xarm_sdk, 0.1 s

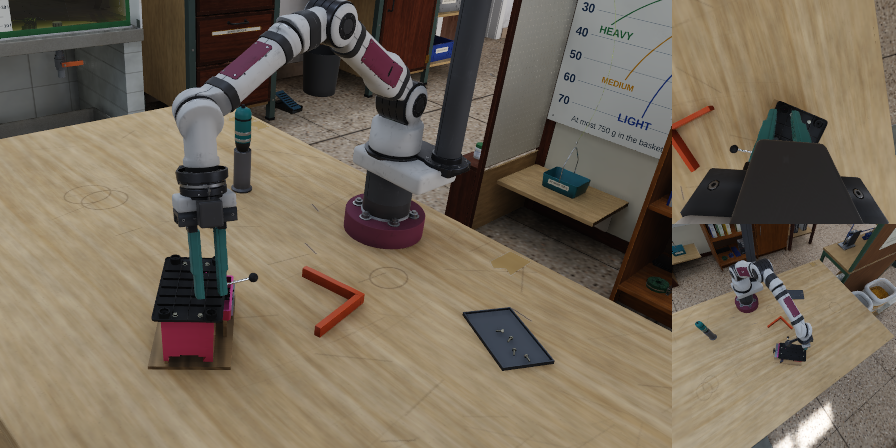R 530 133 141, 10 26 -96, 94 -35 0, 21. Camera 973 785 699, -63 -60 -49, -72 68 9
arm.set_servo_cartesian([529.6, 133.0, 141.2, -179.8, -16.3, 69.5])
arm.set_gripper_position(219)

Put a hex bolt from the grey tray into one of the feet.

arm.set_servo_cartesian([482.4, 163.2, 142.3, -178.9, -14.0, 65.3])
arm.set_gripper_position(251)
